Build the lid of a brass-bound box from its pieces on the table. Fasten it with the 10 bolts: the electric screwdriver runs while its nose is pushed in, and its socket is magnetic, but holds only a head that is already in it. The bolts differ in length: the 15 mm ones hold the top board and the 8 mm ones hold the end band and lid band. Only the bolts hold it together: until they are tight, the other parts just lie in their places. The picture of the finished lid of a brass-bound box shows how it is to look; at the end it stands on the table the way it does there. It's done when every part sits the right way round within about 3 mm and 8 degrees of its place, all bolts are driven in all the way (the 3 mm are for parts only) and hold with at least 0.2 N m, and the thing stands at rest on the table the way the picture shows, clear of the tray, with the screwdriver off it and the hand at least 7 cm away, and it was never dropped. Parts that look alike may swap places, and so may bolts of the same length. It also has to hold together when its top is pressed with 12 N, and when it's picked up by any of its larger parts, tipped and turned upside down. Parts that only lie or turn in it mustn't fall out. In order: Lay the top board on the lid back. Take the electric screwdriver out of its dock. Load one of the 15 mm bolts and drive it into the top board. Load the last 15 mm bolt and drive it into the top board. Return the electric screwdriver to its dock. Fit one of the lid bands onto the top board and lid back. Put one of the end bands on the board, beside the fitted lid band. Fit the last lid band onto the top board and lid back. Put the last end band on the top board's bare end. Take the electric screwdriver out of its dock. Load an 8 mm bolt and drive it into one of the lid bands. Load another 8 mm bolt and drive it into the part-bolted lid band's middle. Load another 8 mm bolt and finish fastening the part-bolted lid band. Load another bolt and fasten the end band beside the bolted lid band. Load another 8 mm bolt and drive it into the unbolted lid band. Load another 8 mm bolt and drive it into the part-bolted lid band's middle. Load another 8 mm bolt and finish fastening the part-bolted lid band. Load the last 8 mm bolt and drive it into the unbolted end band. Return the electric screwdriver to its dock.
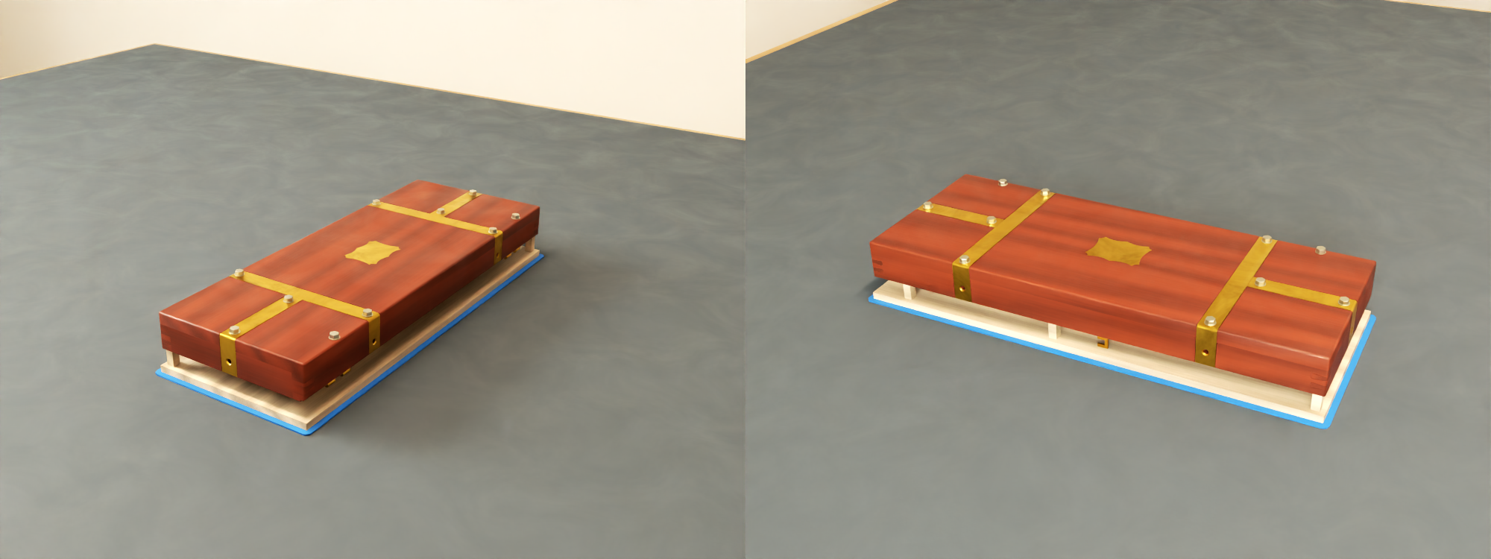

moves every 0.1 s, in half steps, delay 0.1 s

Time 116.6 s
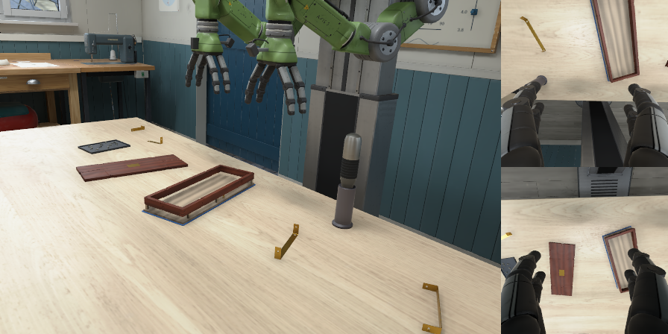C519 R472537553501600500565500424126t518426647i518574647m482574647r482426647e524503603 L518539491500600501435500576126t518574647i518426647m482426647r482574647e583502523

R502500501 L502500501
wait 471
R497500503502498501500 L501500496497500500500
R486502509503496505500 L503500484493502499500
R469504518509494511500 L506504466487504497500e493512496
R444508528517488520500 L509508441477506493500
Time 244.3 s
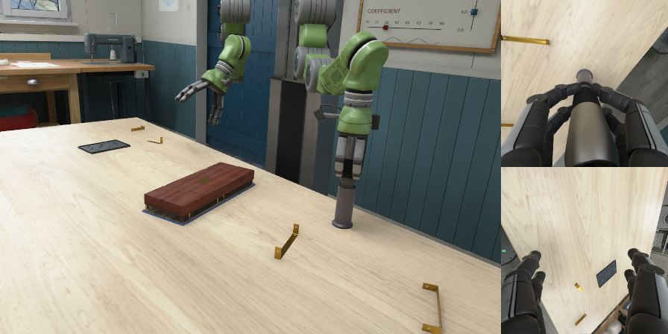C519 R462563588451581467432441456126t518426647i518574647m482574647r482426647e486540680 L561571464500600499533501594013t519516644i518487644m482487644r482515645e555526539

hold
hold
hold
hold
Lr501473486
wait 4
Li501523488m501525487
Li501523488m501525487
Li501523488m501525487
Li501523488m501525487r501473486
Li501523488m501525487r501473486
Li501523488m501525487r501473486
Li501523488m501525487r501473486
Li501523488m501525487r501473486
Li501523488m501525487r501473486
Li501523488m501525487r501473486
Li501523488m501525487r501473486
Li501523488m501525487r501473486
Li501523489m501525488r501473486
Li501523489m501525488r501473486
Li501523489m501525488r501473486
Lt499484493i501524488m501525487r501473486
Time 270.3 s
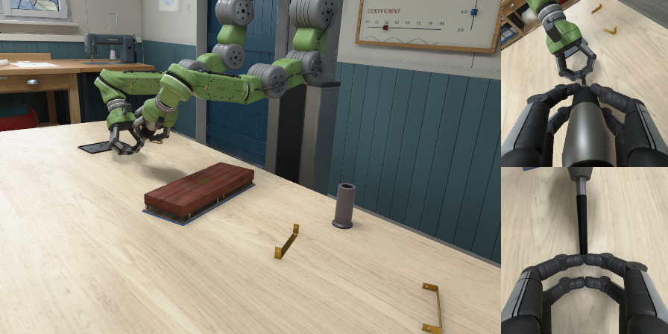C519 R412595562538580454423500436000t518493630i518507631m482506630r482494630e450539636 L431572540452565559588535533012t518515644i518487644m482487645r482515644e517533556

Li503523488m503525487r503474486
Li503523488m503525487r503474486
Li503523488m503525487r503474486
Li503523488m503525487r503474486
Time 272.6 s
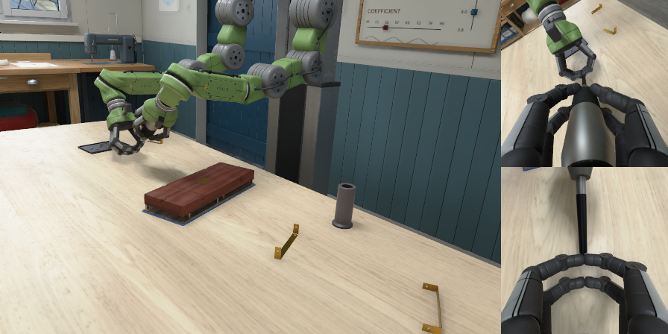C519 R412595561538580454423500436000t518494630i518506630m482506630r482494630e450539636 L431571540452565559588534533012t518515644i518487644m482487645r482514644e517533556

R502496501 L513480488i503523488m503525487r503474486
L516480488i503523488m503525487r503474486
R502500501r500503499 L516480488i503523488m503525487r503474486
L511484491i503523488m503525487r503474486
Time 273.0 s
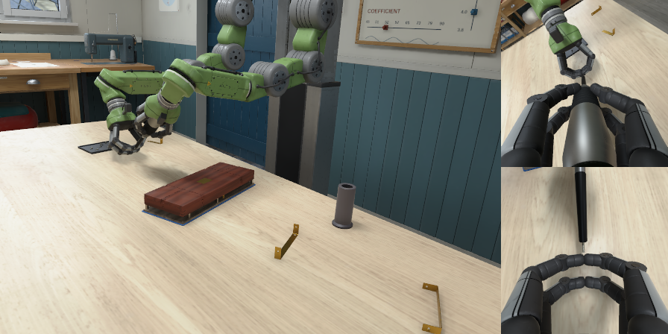C519 R412594561538580454423500436000t518494630i518506630m482506630r482494630e450538636 L434568537452565559588535533012t518515644i518487644m482487645r482515644e518531555

L505490497i503523488m503525487r503474486
Li503523488m503525487r503474486
Li503523488m503525487r503474486
Li503523488m503525487r503474486
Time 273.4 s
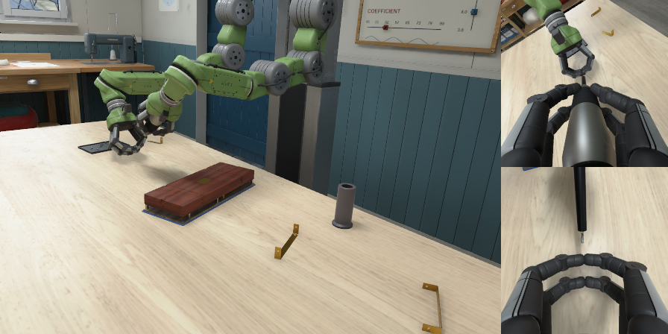C519 R412595561538581455423500436000t518494630i518506630m482507630r482494630e450539636 L435567536452565559588535533012t518515644i518487644m482487645r482515644e518531554

Li503523488m503525487r503474486
Li503523488m503525487r503474486
Li503523488m503525487r503474486
Li503523488m503525487r503474486
Li503523488m503525487r503474486
Li503523488m503525487r503474486
Li503523488m503525487r503474486
Li503523488m503525487r503474486
Li503523488m503525487r503474486
Li503523488m503525487r503474486
Li503523488m503525487r503474486
Li503523488m503525487r503474486
Li503523488m503525487r503474486
Li503523488m503525487r503474486
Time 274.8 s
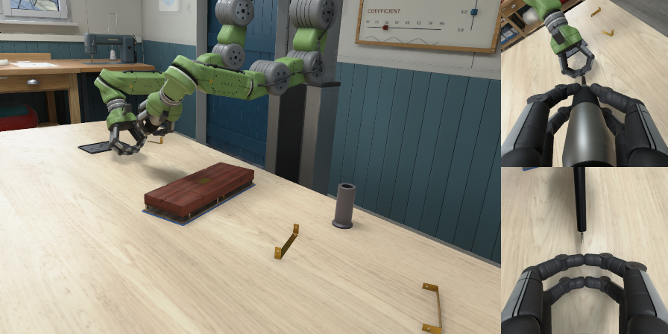C519 R412595561538581455423500436000t518494630i518506630m482507630r482494630e450539636 L435567536452565559588535533012t518515644i518487644m482487645r482515644e518531554

Li503523488m503525487r503474486
Li503523488m503525487r503474486
Li503523488m503525487r503474486
Li503523488m503525487r503474486
Li503523488m503525487r503474486
Li503523488m503525487r503474486
Li503523488m503525487r503474486
Li503523488m503525487r503474486
Li503523488m503525487r503474486
Li503523488m503525487r503474486
Li503523488m503525487r503474486
Li503523488m503525487r503474486
Li503523488m503525487r503474486
Li503523488m503525487r503474486
Li503523488m503525487r503474486
Li503523488m503525487r503474486
Li503523488m503525487r503474486
Li503523488m503525487r503474486
Li503523488m503525487r503474486
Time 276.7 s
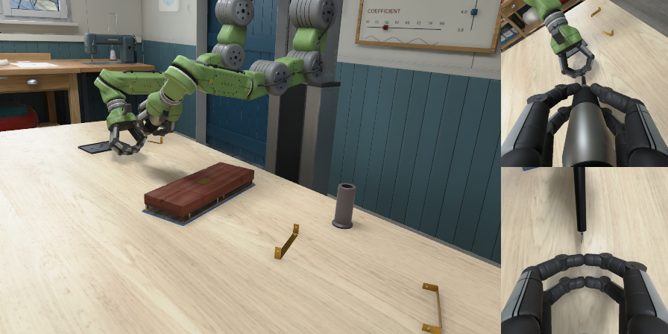C519 R412595561538581455423500436000t518494630i518506630m482507630r482494630e450539636 L435567536452565559588535533012t518515644i518487644m482487645r482515644e518531554

L503496500i503523488m503525487r503474486
L505494491497500497500i503523488m503525487r503474486
L508492478495500496500i503523488m503525487r503474486
L515486458491500492500i503523488m503525487r503474486
L521480439488500490500i503523488m503525487r503474486
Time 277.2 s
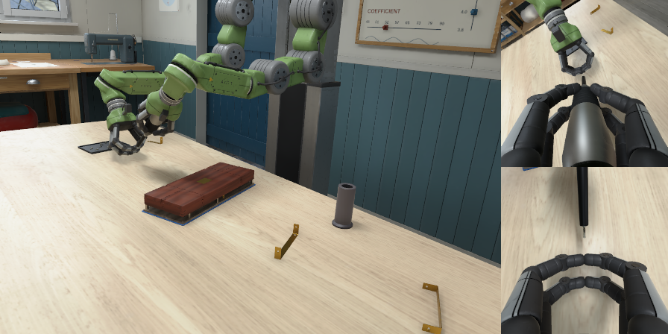C519 R412595562538580454423500436000t518494630i518506630m482507630r482494630e450539636 L436566533453567558588534532012t518515644i518487644m482487645r482515644e518529553

L526476424484500488500i503523488m503525487r503474486
L530476417481500486500i503523488m503525487r503474486
L532472414480500483500i503523488m503525487r503474486
L531470413480500483500i503523488m503525487r503474486
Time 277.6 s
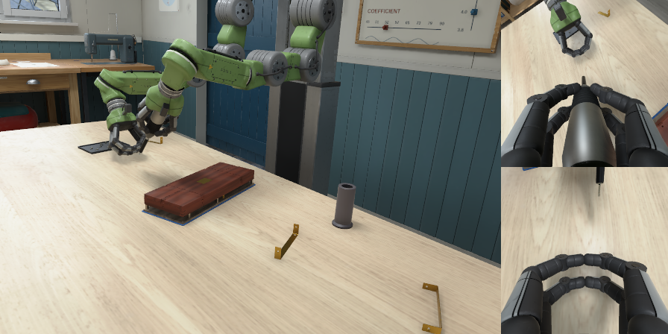C519 R412595561538581455423500436000t518494630i518506630m482507630r482494630e450539636 L441563518460576550591529529012t518515644i518487644m482487645r482515644e515522545

L530472410481500486500i503523488m503525487r503474486
L530474410481500486500i503523488m503525487r503474486e484464452
Re497498497 L532474411479500484500i503523488m503525487r503474486
R503498503 L532474414479500484500i503523488m503525487r503474486
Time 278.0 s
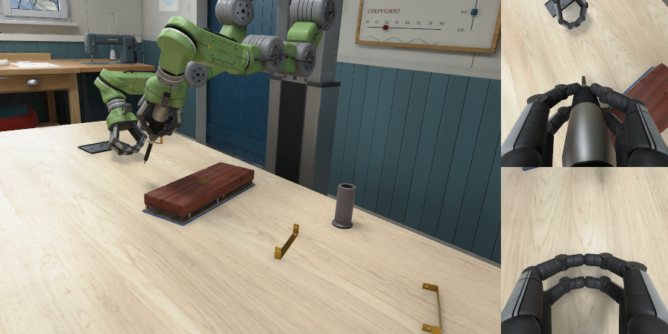C519 R412595561538581454423500436000t518494630i518506630m482507630r482494630e451539636 L447558497469587540594522525012t518515644i518487644m482487645r482514644e512512535

L531470416479500484500i503523488m503525487r503474486
L530476420481500486500i503523488m503525487r503474486
L524484433484500488500i503523488m503525487r503474486
L519496450487500491500i503523488m503525487r503474486
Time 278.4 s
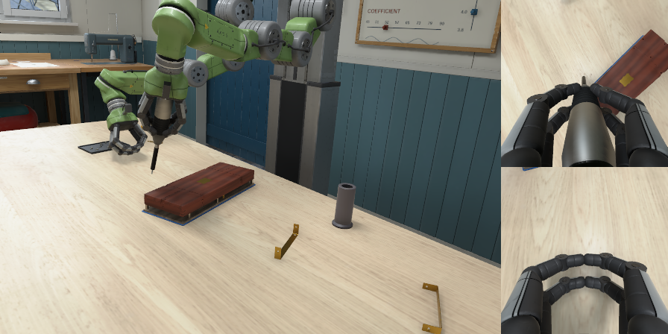C519 R412595561538581455423500436000t518494630i518506630m482507630r482494630e451538636 L454554478480594528597514522012t518515644i518487644m482487645r482514644e509503525

L511508472490500494500i503523488m503525487r503474487
L504514490i503523488m503525487r503474487
L502514501i503523488m503525487r503474486
L500508503i503523488m503525487r503474486
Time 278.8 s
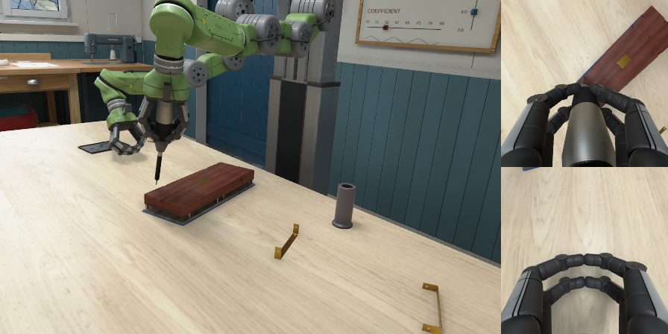C519 R412595561538581455423500436000t518494630i518506630m482507630r482494630e451539636 L456556470485596522597511521012t518515644i518487644m482487645r482515644e508500521

L502502504i503523488m503525487r503474486
Li503523488m503525487r503474486
Li503523488m503525487r503474486
Li503523488m503525487r503474486
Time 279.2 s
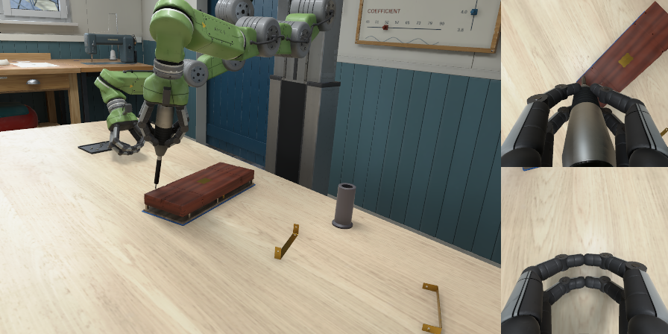C519 R412595561538581455423500436000t518494630i518506630m482507630r482494630e451538636 L456557470485596521597511521012t519515644i518487644m482487645r482515644e508502522

Li503523488m503525487r503474486
Li503523488m503525487r503474486
Li503523488m503525487r503474486
Li503523488m503525487r503474486
Li503523488m503525487r503474486
Li503523488m503525487r503474486
Li503523488m503525487r503474486
Li503523488m503525487r503474486
Li503523488m503525487r503474486
Li503523488m503525487r503474486
Li503523488m503525487r503474486
Li503523488m503525487r503474486
Li503523488m503525487r503474486
Li503523488m503525487r503474486
Li503523488m503525487r503474486
Li503523488m503525487r503474486
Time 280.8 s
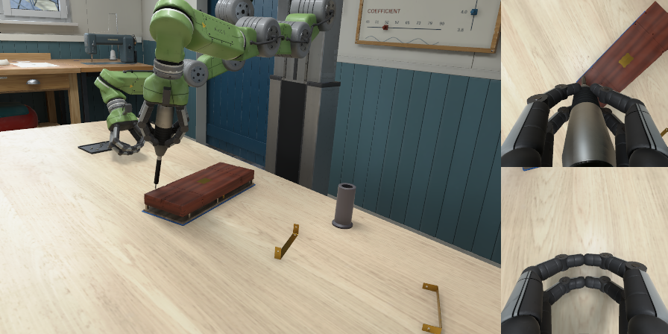C519 R412595561538581455423500436000t518494630i518506630m482507630r482494630e451538636 L456557470484596521597511521012t519515644i518487644m482487645r482515644e508502522

Li503523488m503525487r503474486
Li503523488m503525487r503474486
Li503523488m503525487r503474486
Li503523488m503525487r503474486
Li503523488m503525487r503474486
L502498504i503523488m503525487r503474486
L503500505i503523488m503525487r503474486
L503502505i503523488m503525487r503474486
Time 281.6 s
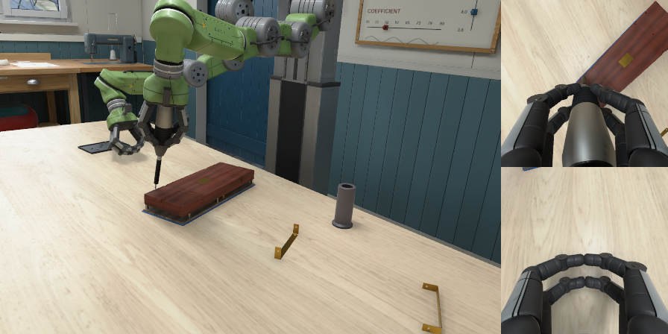C519 R412595561538581455423500436000t518494630i518506630m482507630r482494630e451538636 L456558470484596521597511521012t519515644i518487644m482487645r482515644e508502522

L503502505i503523488m503525487r503474486
Li503523488m503525487r503474486
L505500504i503523488m503525487r503474486
L504500501i503523488m503525487r503474486
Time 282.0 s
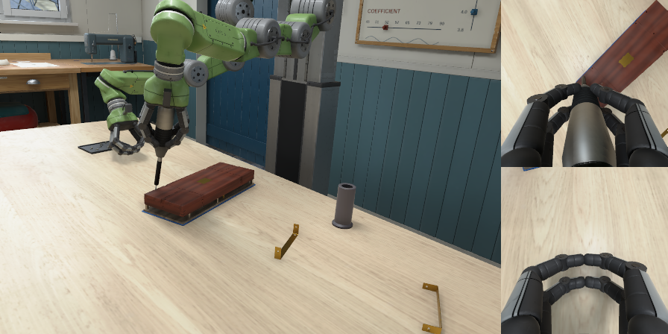C519 R412595561538581455423500436000t518494630i518506630m482507630r482494630e451538636 L457558470484596521597511521012t519515644i518487644m482487645r482515644e508502522

L504500501i503523488m503525487r503474486
L499498507495500496500i503523489m503525487r503474487
L490496518489500491500i503523489m503525487r503474486
L479494527483500486500i503522489m503525487r503474486
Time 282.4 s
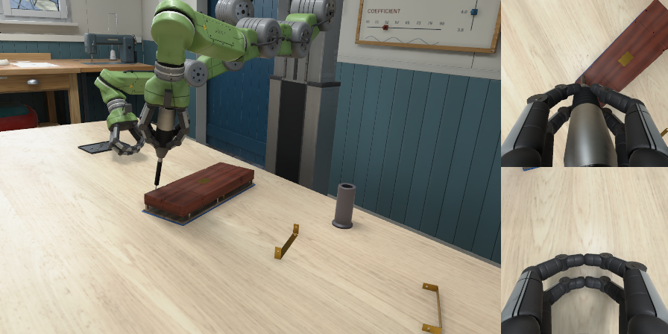C519 R412595561538581455423500436000t518494630i518506630m482507630r482494630e451538636 L457558470485597520597511521011t519515644i518487644m482487645r482515644e508503522

L475494532480500483500i503522489m503524487r503474486
L478498531480500483500i503522489m503524487r503474486
L481500528482500484500i503522489m503525487r503474486
L486502522485500487500i503523489m503525487r503474486
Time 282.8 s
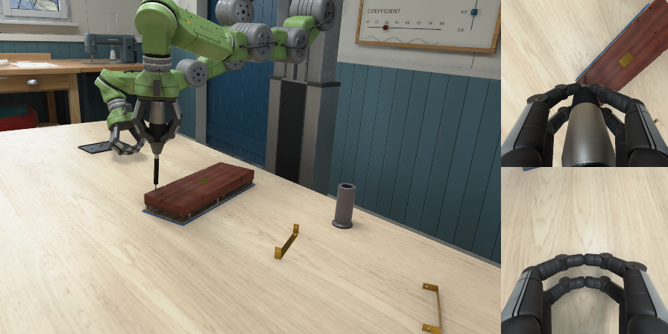C519 R412595562538581454423500436000t518494630i518506630m482507630r482494630e451538636 L452557474496600507598502520011t519515644i518487644m482487644r482515644e503506529

L494502513i503523489m503524487r503474486
Li503523489m503525487r503474487
Li503523488m503525487r503474486
Li503523488m503525487r503474486
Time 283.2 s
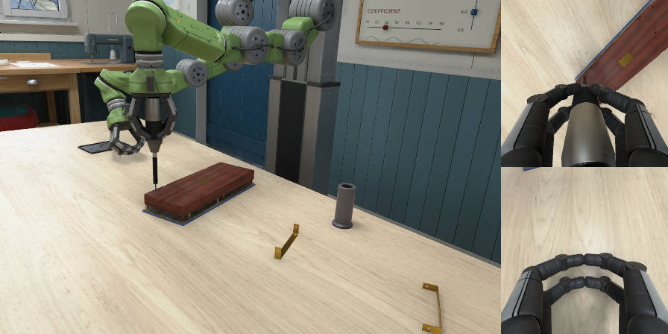C519 R412595562538580454423500436000t518494630i518506630m482507630r482494630e451538636 L450557477502600501598498520012t519515644i518487644m482487644r482514644e500508533

Li503523488m503525487r503474486
Li503523489m503525487r503474487
Li503523489m503525487r503474487
Li503523488m503525487r503474486
Li503523488m503525487r503474486
Li503523488m503525487r503474486
Li503523489m503525487r503474487
Li503523489m503525487r503474487
Li503523488m503525487r503474486
Li503523488m503525487r503474486
Li503523488m503525487r503474486
Li503523489m503525487r503474487
Li503523489m503525487r503474487
Li503523488m503525487r503474486
Li503523488m503525487r503474486
Li503523488m503525487r503474486
Li503523489m503525487r503474487
Li503523489m503525487r503474487
Li503523488m503525487r503474486
Li503523488m503525487r503474486
Li503523488m503525487r503474486
L503498503i503523489m503525487r503474487
L506494500502500501500i503523489m503525487r503474487
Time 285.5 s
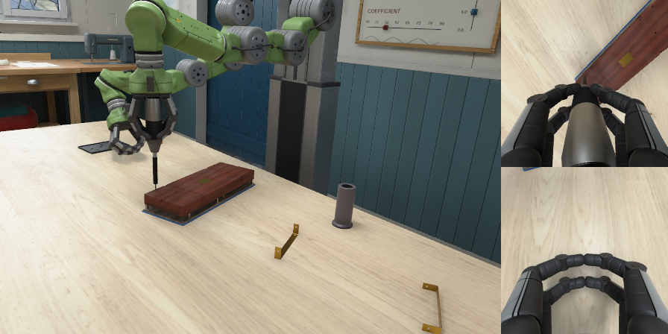C519 R412595562538581454423500436000t518494630i518506630m482507630r482494630e451538636 L450557477502600501598498520012t519515644i518487644m482487644r482514644e500508533

L512494492508500507500i503523488m503525487r503474486
L520494483515500513500i503523488m503525487r503474486
L524496478520500517500i503523488m503525487r503474486e524486460
L525498477521500518500i503523488m503525487r503474486
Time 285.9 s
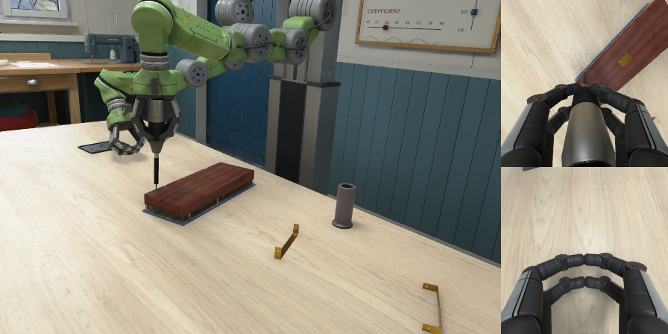C519 R412595561538580454423500436000t518494630i518506630m482507630r482494630e451538636 L453557474496600509598503520012t519515644i518487644m482487645r482514644e502506530

L523498480520500517500i503523488m503525487r503474486
L517496486514500515500i503523488m503524487r503474486
L510496495i503523488m503524487r503474486
Li503523488m503524487r503474486
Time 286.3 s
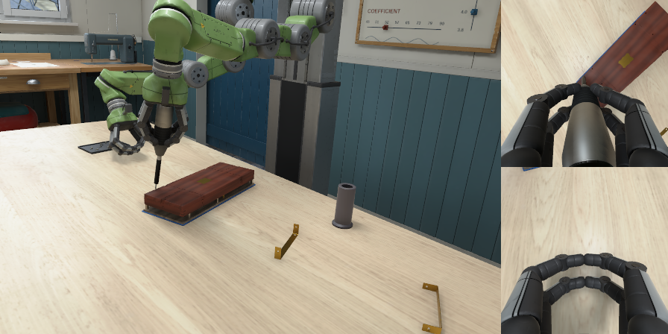C519 R412595561538581455423500436000t518494630i518506630m482507630r482494630e451539636 L456558470485596521597511521012t519515644i518487644m482487644r482515644e507503522

Li503523488m503524487r503474486
Li503523488m503525487r503474486
Li503523488m503525487r503474486
Li503523488m503524487r503474486
Li503523488m503524487r503474486
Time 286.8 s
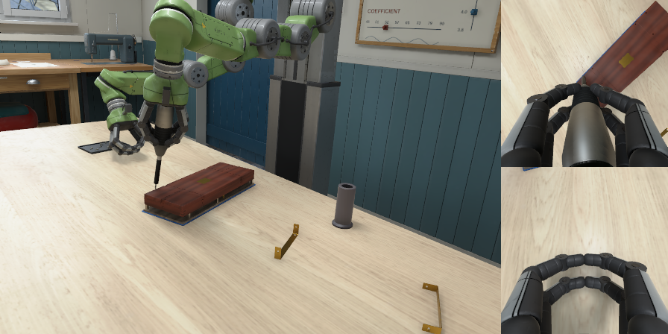C519 R412595561538581455423500436000t518494630i518506630m482507630r482494630e451539636 L456557470485597521597511521012t519515644i518487644m482487644r482514644e508503522

Li503523488m503524487r503474486
Li503523488m503524487r503474486
Li503523488m503524487r503474486
Li503523488m503524487r503474486
Li503523488m503524487r503474486
Li503523488m503524487r503474486
Li503523488m503524487r503474486
Li503523488m503524487r503474486
Li503523488m503524487r503474486
Li503523488m503524487r503474486
Li503523488m503524487r503474486
Li503523488m503524487r503474486
Li503523488m503524487r503474486
Li503523488m503524487r503474486
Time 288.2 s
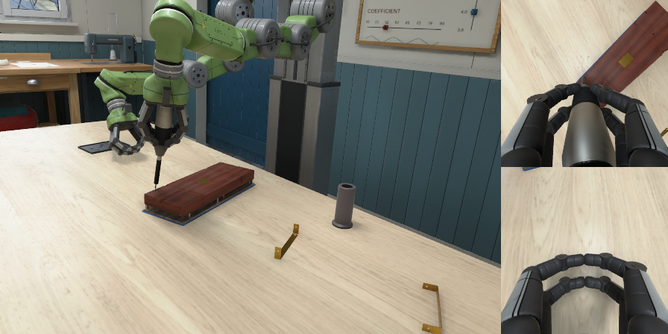C519 R412595561538581455423500436000t518494630i518506630m482507630r482494630e451539636 L456557470485597521597511521012t519515644i518487644m482487644r482514644e508503522

Li503523488m503524487r503474486
Li503523488m503524487r503474486
Li503523488m503524487r503474486
Li503523488m503524487r503474486
Li503523488m503524487r503474486
L502498504i503523488m503524487r503474486
L503500505i503523488m503524487r503474486
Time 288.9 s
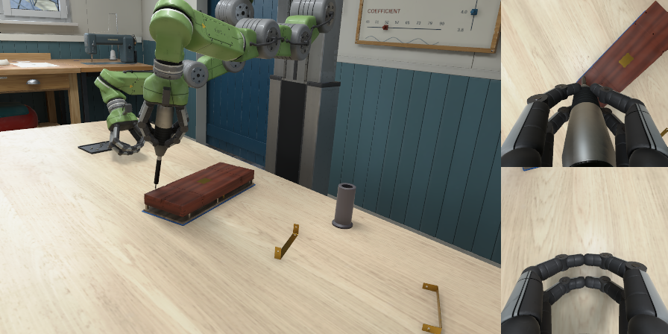C519 R412595561538581455423500436000t518494630i518506630m482507630r482494630e451539636 L456558470485597521597511521012t519515644i518487644m482487644r482514644e508503522

L503502505i503523488m503524487r503474486
L503500503i503523488m503524487r503474486
L503500503i503523488m503524487r503474486
L503500503i503523488m503524487r503474486
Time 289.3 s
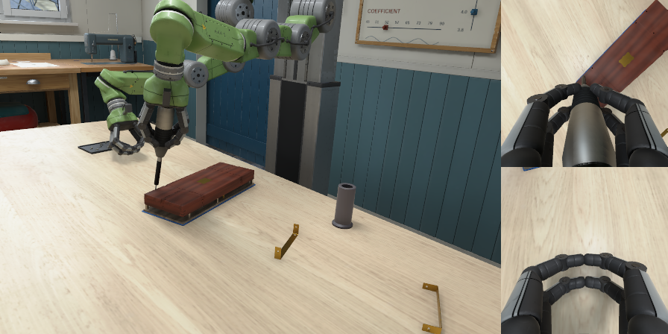C519 R412595561538581455423500436000t518494630i518506630m482507630r482494630e451539636 L456558470485597521597511521011t519515644i518487644m482487644r482515644e508503522

L504500501i503523489m503524487r503474486
L500500506497500497500i504523489m503524487r503474486
L491496516491500492500i504523489m504524487r503474486
L483494525483500486500i504522489m504524487r503474486
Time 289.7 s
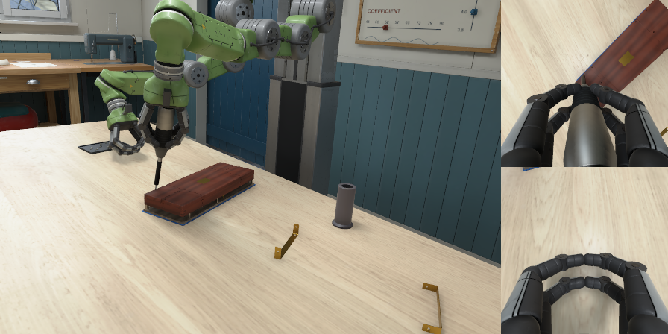C519 R412595561538581455423500436000t518494630i518506630m482507630r482494630e451539636 L456558470486597520597510521011t519515644i518487644m482487644r482515644e508503522

L479494530480500483500i504522489m504524487r503474486
L478494531480500483500i504522489m504524487r503474486
L481498528480500483500i504523489m504524487r503474486
L485500524485500487500i504523489m504524487r503474486
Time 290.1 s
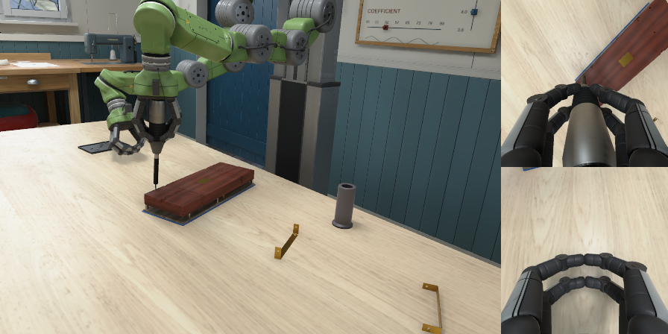C519 R412595562538581454423500436000t518494630i518506630m482507630r482494630e451539636 L452557475497600506598502520011t519515644i518487644m482487644r482514644e503506529

L493500515492500493500i504523489m504524487r503474486
Li504523488m504524487r503474486
Li504523488m504524487r503474486
Li504523488m504524487r503474486
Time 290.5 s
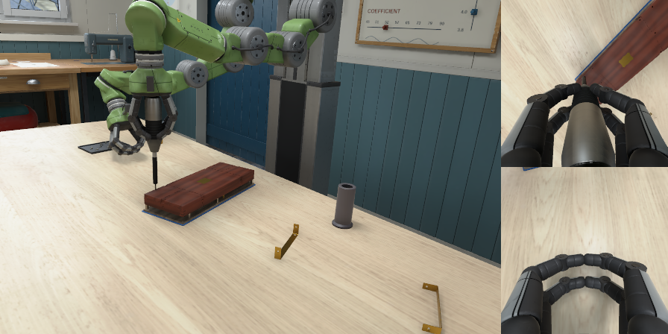C519 R412595562538580454423500436000t518494630i518506630m482507630r482494630e451539636 L450557477502600501598498520011t519515644i518487644m482487644r482514644e500508533

Li504523488m504524487r503474486
Li504523488m504524487r504474486
Li504523488m504524487r504474486
Li504523488m504524487r504474486
Li504523488m504524487r504474486
Li504523488m504524487r504474486
Li504523488m504524487r504474486
Li504523488m504524487r504474486
Li504523488m504524487r504474486
Li504523488m504524487r504474486
Li504523488m504524487r504474486
Li504523488m504524487r504474486
Li504523488m504524487r504474486
Li504523488m504524487r504474486
Li504523488m504524487r504474486
Li504523488m504524487r504474486
Li504523488m504524487r504474486
Li504523488m504524487r504474486
Li504523488m504524487r504474486
Li504523488m504524487r504474486
L503498503i504523488m504524487r504474486
L504494501i504523489m504524488r504474486
L508492497503500503500i504523489m504524488r504474486
L515492489511500509500i504523488m504524487r504474486
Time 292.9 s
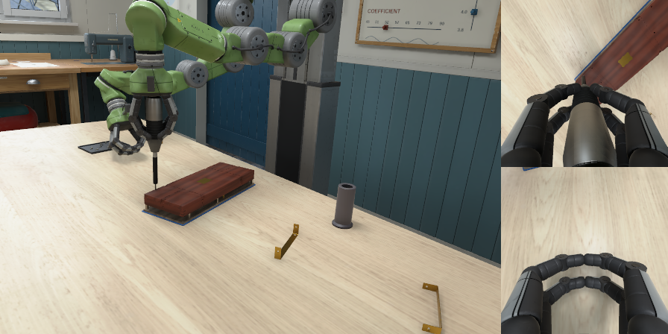C519 R412595561538581454423500436000t518494630i518506630m482507630r482494630e451539636 L451557477502600502598498520011t519515644i518487644m482487644r482514644e500508533

L520492483517500514500i504523488m504524487r504474486
L525496477521500518500i504523488m504524487r504474486
L525498477520500520500i504523488m504524487r504474486
L523498480517500517500i504523488m504524487r504474486
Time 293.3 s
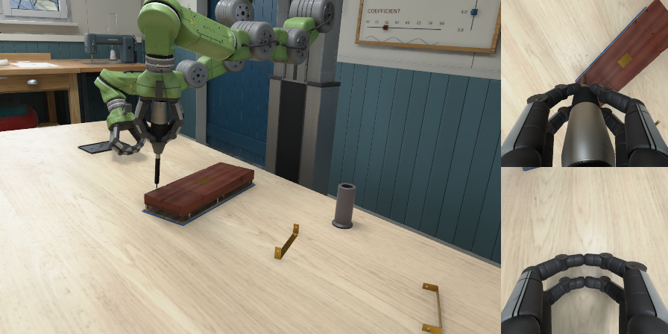C519 R412595561538581455423500436000t518494630i518506630m482507630r482494630e451539636 L454557472491598515598506520012t519515644i518487644m482487644r482514644e504504527

L515496489509500511500i504523488m504524487r504474486
L507496498i504523488m504524487r504474486
Li504523488m504524487r504474486
L500494506500500500500i504523488m504524487r504474486
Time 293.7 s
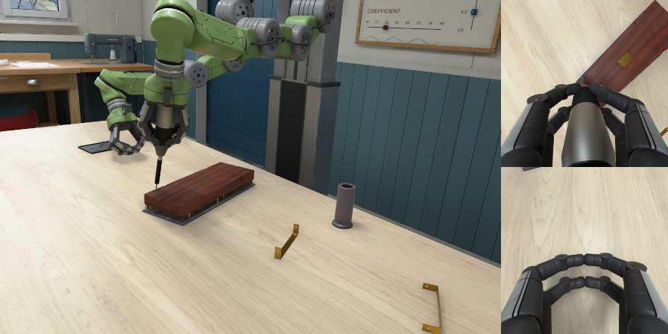C519 R412595561538581455423500436000t518494630i518506630m482507630r482494630e451539636 L457557470484597521597511520012t519515644i518487644m482487644r482514644e508502522

Li504523488m504524487r504474486
Li504523488m504524487r504474486
Li504523488m504524487r504474486
Li504523488m504524487r504474486
Li504523488m504524487r504474486
Li504523488m504524487r504474486
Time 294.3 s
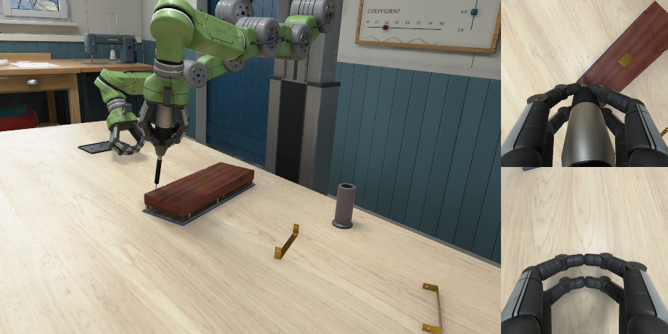C519 R412595561538581455423500436000t518494630i518506630m482507630r482494630e451539636 L456557470484596521597511520012t519515644i518487644m482487644r482514644e508502522

Li504523488m504524487r504474486
Li504523488m504524487r504474486
Li504523488m504524487r504474486
Li504523488m504524487r504474486
Li504523488m504524487r504474486
Li504523488m504524487r504474486
Li504523488m504524487r504474486
Li504523488m504524487r504474486
Li504523488m504524487r504474486
Li504523488m504524487r504474486
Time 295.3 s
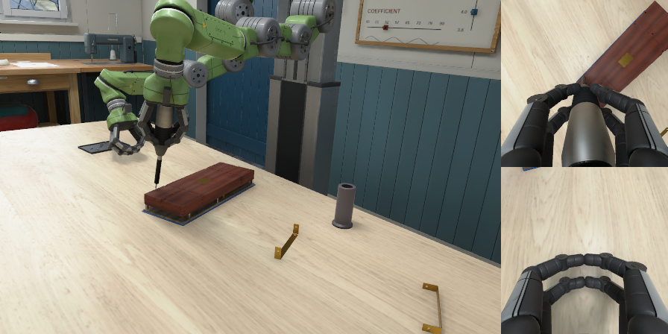C519 R412595561538581455423500436000t518494630i518506630m482507630r482494630e451539636 L456557470484597521597511520012t519515644i518487644m482487644r482514644e508502522

Li504523488m504524487r504474486
Li504523488m504524487r504474486
Li504523488m504524487r504474486
Lt498485493i504523488m504524487r504474486
Li504523488m504524487r504474486
L502498504i504523488m504524487r504474486
L502500504i504523488m504524487r504474486
L503500503i504523488m504524487r504474486
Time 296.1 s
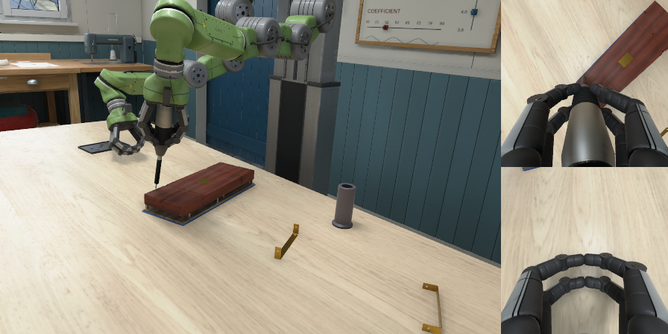C519 R412595561538581455423500436000t518494630i518506630m482507630r482494630e451539636 L456557470484596521597511520012t518515644i518487644m482487644r482514644e508502522

L503500503i504523488m504524487r504474486
Li504523488m504524487r504474486
L505498504i504523488m504524487r504474486
L506496502i504523488m504524487r504474486
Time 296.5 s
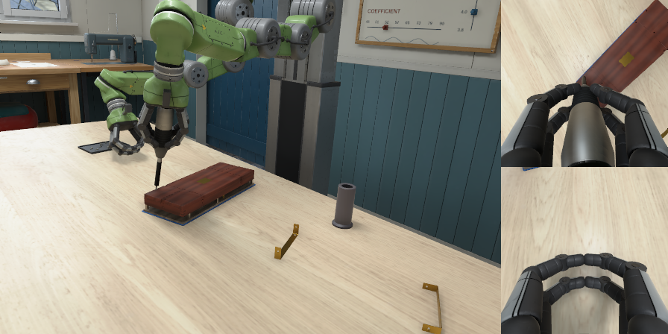C519 R412595561538581455423500436000t518494630i518506630m482507630r482494630e451539636 L456558470484596521597511520012t518515644i518487644m482487644r482514644e508502522

L504496501i504523488m504524487r504474486
L498494509495500496500i504523488m504524487r504474486
L490492521488500490500i504523488m504524487r504474486
L484490528481500486500i504523488m504524487r504474486
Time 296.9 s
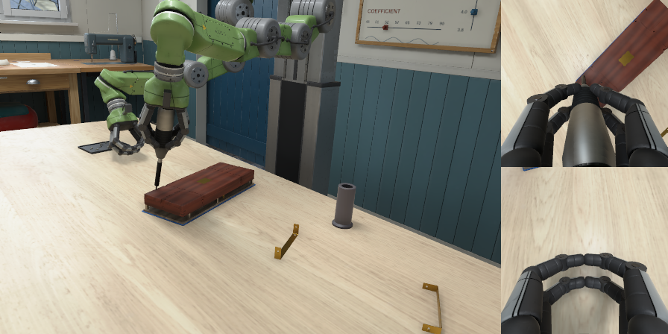C519 R412595561538581455423500436000t518494630i518506630m482507630r482494630e451539636 L456559470485597520597511520011t518515644i518487644m482487644r482514644e508503522

L478488531479500484500i504523488m504524487r504474486
L478492531480500483500i504523488m504524487r504474486e470520532
L481494528482500484500i504523488m504524487r504474486
L489496519488500490500i504523488m504524487r504474486
